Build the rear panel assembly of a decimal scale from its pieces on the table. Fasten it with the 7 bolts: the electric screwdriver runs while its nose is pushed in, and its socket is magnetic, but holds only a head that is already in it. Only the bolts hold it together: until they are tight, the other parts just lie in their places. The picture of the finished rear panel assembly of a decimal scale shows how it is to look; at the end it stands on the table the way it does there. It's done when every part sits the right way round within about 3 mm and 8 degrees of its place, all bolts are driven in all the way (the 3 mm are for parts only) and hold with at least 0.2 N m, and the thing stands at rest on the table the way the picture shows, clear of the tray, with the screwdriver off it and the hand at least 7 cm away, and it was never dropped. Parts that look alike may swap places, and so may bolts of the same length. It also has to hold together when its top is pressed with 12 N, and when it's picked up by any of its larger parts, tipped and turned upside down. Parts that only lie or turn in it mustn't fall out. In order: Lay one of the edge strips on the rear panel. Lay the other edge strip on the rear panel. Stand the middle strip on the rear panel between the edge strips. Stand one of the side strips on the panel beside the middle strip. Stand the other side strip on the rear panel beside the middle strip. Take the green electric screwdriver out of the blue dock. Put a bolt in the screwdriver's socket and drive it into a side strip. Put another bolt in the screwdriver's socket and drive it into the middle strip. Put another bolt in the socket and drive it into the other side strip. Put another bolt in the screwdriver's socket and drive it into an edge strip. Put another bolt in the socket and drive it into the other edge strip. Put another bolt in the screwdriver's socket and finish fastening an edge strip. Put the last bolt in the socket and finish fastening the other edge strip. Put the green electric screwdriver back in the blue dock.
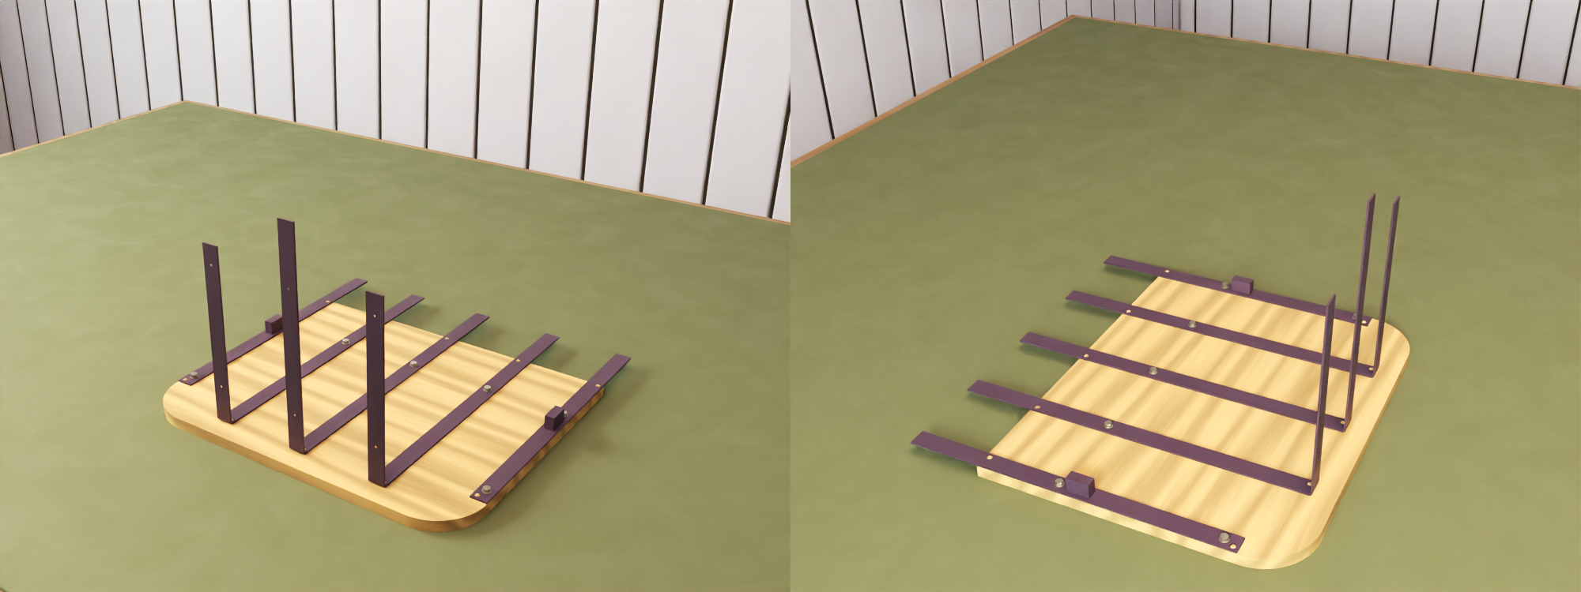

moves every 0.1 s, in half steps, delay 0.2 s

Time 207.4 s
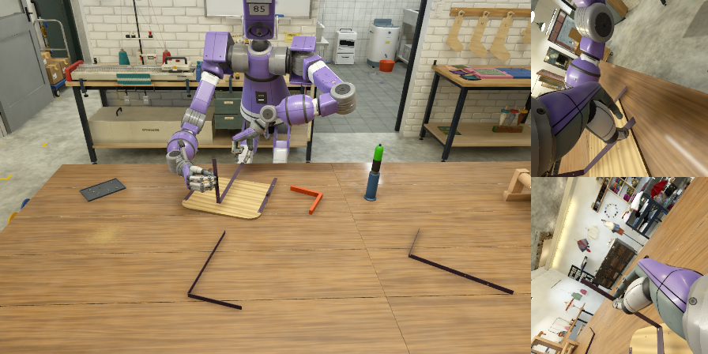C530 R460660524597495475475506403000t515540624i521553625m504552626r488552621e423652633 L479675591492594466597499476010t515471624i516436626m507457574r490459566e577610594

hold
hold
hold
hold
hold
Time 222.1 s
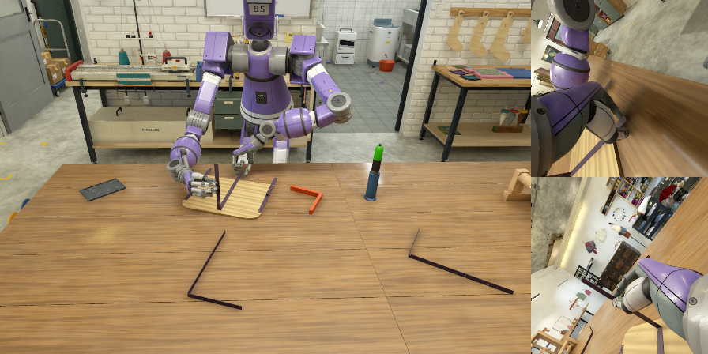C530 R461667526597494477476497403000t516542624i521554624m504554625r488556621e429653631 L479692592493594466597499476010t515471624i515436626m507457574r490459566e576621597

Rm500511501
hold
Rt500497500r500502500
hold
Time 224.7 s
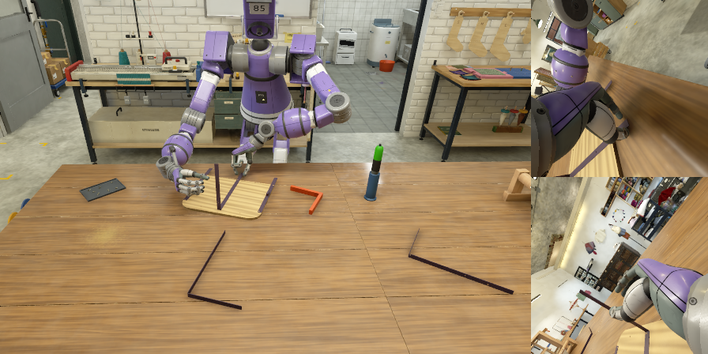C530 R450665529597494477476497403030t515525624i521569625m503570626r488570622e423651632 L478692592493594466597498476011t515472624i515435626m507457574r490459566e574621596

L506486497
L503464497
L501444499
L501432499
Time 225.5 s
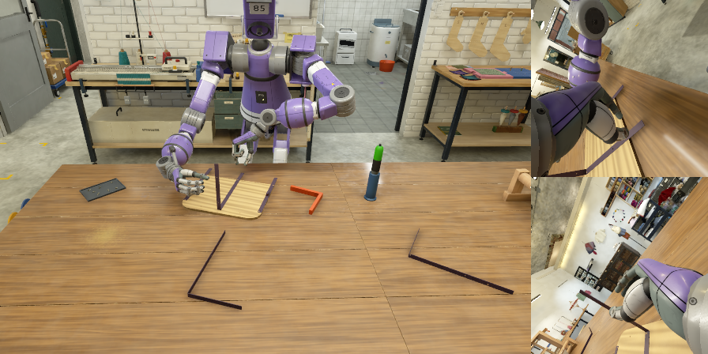C530 R450665529597494477476497403030t515525624i521569625m503570626r488570622e423651632 L480678592493594466597499476011t515472624i515435626m507457574r490459566e577613595

L500498500
hold
hold
hold
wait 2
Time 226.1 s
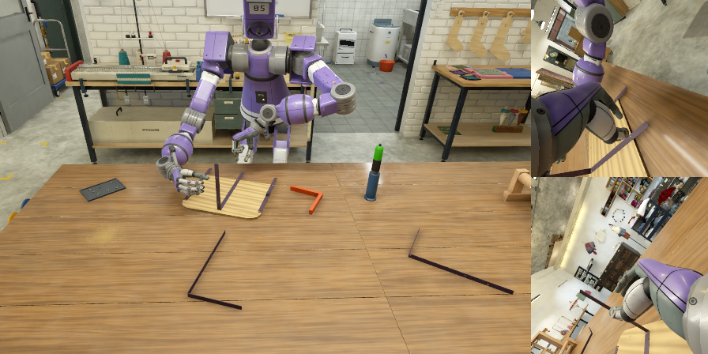C530 R450665529597494477476497403030t515525624i521569625m503570626r488570622e423651632 L480675592493594466597499476011t515472624i515435626m507457574r490459566e578611594

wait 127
B502497503
B507493508
B512487514
B516482520
B520478525
B524475529
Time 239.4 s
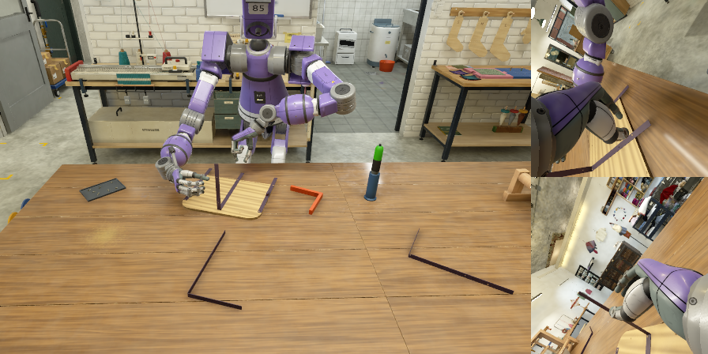C530 R451665526598494479478497402030t515525624i521569625m503570626r488570622e421651629 L479675589494594466598499479011t515472624i515435626m507457574r490459566e576611594

B528471534
B530468537
B532465539
B533464540
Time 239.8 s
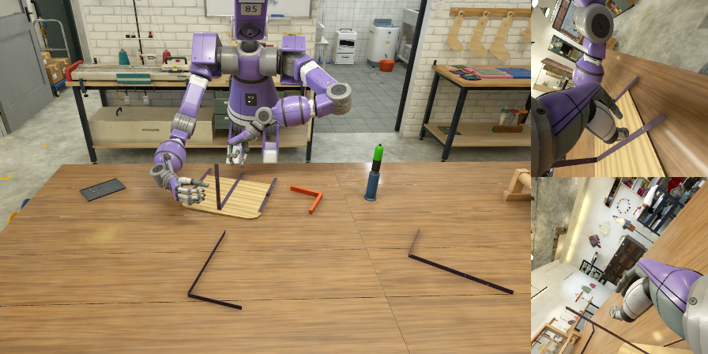C530 R453665514599494487487497401030t515525624i521569625m503570626r488570622e415651614 L475675580497594466599499487011t515472624i515435626m507457574r490459566e572611593

B534464541
B535464542
B534465540
B531467538
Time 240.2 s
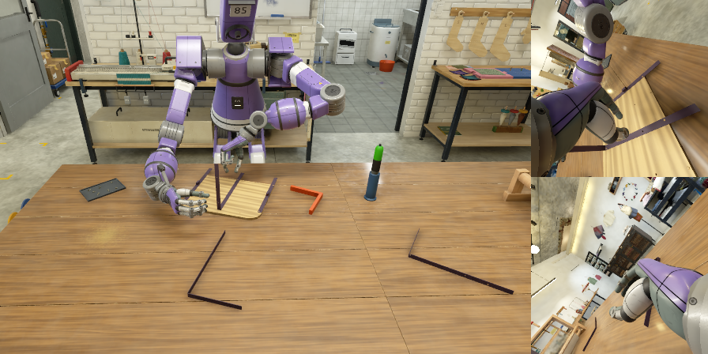C530 R457665497600494499499497400030t515525624i521569625m503570626r488570622e407651593 L471675566501594466600499499011t515472624i515435626m507457574r490459566e566611590

B529469536
B527472533
B523475528
B519479523
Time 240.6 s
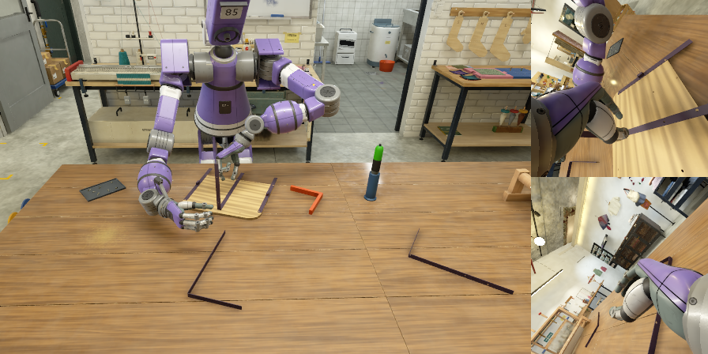C530 R463665482599494511510497401030t515525624i521569625m503570626r488570622e403651571 L469675551505594466599499510011t515472624i515435626m507457574r490459566e561611587

B515484518
B510489513
B505494507
hold
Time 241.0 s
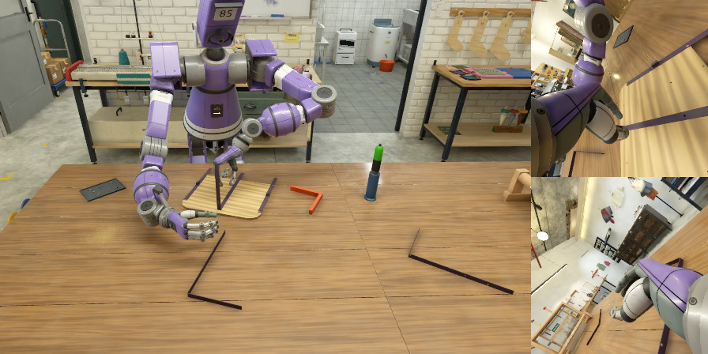C530 R467665473598494518518497402030t515525624i521569625m503570626r488570622e401651557 L469675542507594467598499518011t515472624i515435626m507457574r490459566e557611584

hold
hold
hold
hold
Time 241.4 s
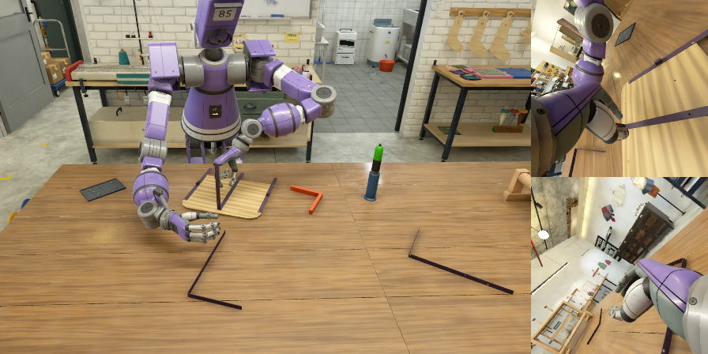C530 R468665472598494519519497402030t515525624i521569625m503570626r488570622e401651555 L469675541508594467598499519011t515472624i515435626m507457574r490459566e557611584

hold
hold
hold
hold
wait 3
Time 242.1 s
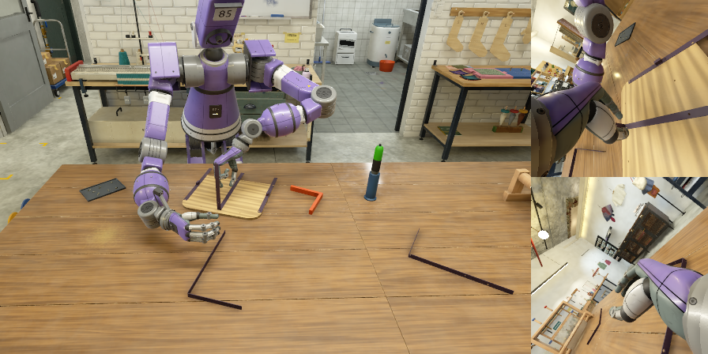C530 R468665471598494519519497402030t515525624i521569625m503570626r488570622e401651555 L469675541508594467598499519011t515472624i515435626m507457574r490459566e557611584

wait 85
R500500500497498503500 L506498500
R500500500493496507500 L517496503
R500500500488492514500 L530492505501498501500
R500500500484488518500 L541486505500496503500
R497500500480486522500 L551482504501494504500
R499500501478484524500 L555482502503494503500
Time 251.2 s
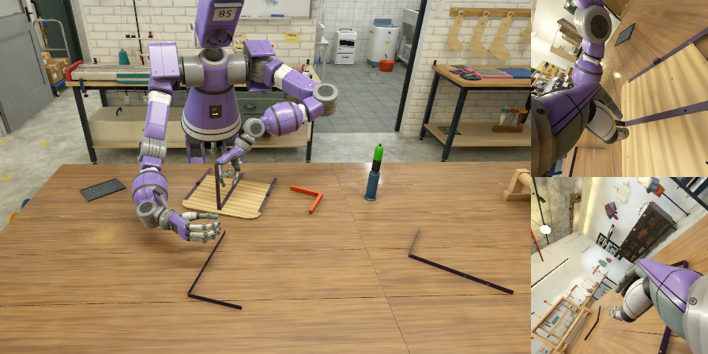C530 R468666472598500522522494403030t515525624i521569625m503570626r488570622e400650553 L472674542508594467598499519011t515472624i515435626m507457574r490459566e559609587

R499500501477484525500 L558480502503494503500
R501500501477484525500 L558480500503494503500
R501500501477484525500 L559480498504494501500
R503502503480484525500 L559480495504494501500
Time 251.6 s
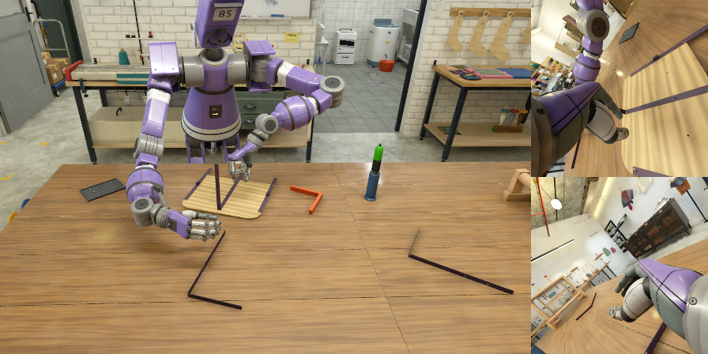C530 R468666472593520531535484408030t515525624i521569625m503570626r488570622e400645548 L483670542507595468597501523011t515472624i515435626m507457574r490459566e566604596

R501502504478482527500 L562478493506492503500
R501502504477482525500 L564478491506490503500e516474540
R500502503477484525500 L565478490506490503500
R500502506477484525500 L564476486506490503500
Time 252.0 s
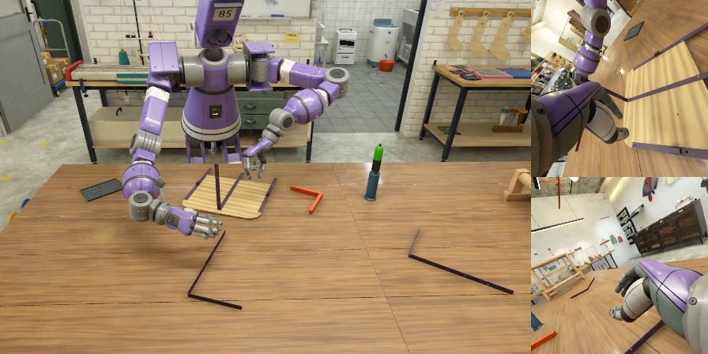C530 R468668473583543537549477416030t515525624i521569625m503570626r488570622e399639544 L496666542506596471596502528011t515472624i515435626m507457574r490459566e571598605

R500502506477484525500 L567476483507490502500
R501502507477484525500 L568476481508488503500
R503504506477484525500 L570474477508488503500
R501504507478484524500 L567472474508488503500
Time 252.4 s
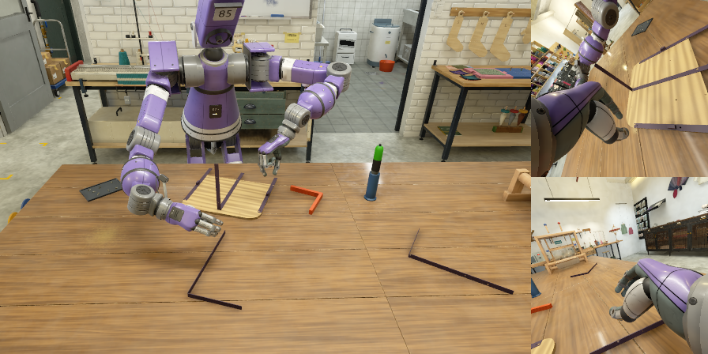C530 R467669474568563537563474427030t515525624i521569625m503570626r488570622e398636542 L510661539506597476593503535011t515472624i515435626m507457574r490459566e574595613

R503506509477482525500 L570472471510486502500
R503506509477484525500 L568474473510486502500
R503504509478484524500 L568474473508486503500e499486496
R501504507478484524500e489486491 L571474473508484503500
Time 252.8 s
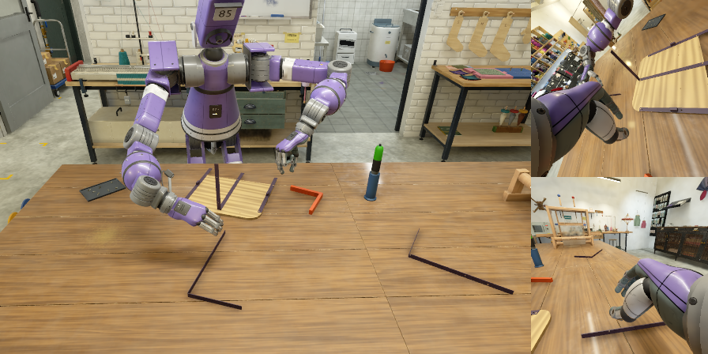C530 R467671476550580532576476440030t515525624i521569625m503570626r488570622e397634540 L525655534505598483590503544011t515472624i515435626m507457574r490459566e574594616

R501506507477484525500 L571476473508484503500
R501510510478484527500 L573478472508484503500
R504500507478484524500 L571474470508484503500e495486480
R503506509478484524500 L573478472508482503500
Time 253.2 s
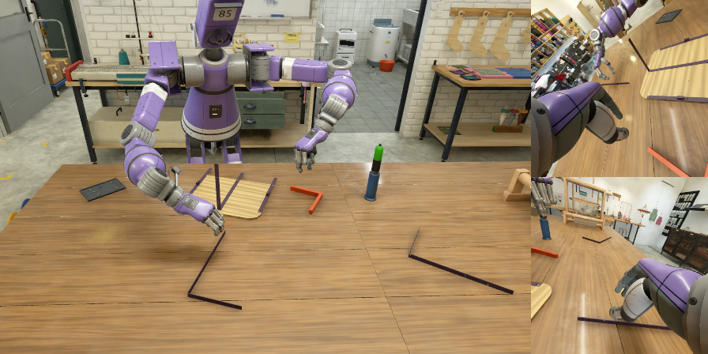C530 R466673477531592523587482453030t515525624i521569625m503570626r488570622e395632539 L540650529504599490584502554011t515472624i515435626m507457574r490459566e574592614

R503506509478484524500 L571476470507482502500
R504506507480484522500 L564482474507484502500
R503504506483488520500 L554484478506486503500
R501502504488492514500 L543490484504488501500
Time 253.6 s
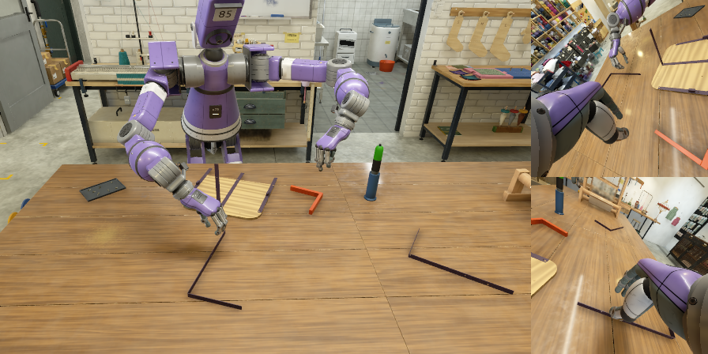C530 R466674478512599509594492466030t515525624i521569625m503570626r488570622e394630538 L555644523502600497576500564011t515472624i515435626m507457574r490459566e573590609

R500502503491494508500 L527494488503492500500
L511498495
hold
hold
